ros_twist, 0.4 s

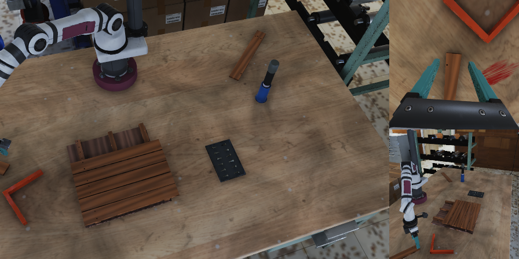R 304 -445 57, 1 1 -100, 82 -58 0, 64. Camera 1003 -117 1210, -47 24 -85, 32 94 8

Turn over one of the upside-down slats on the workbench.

twist: {linear: {x: -0.002, y: -0.002, z: -0.008}, angular: {x: -0.01, y: 0.01, z: -0.01}}
gripper: {position: 0.064}
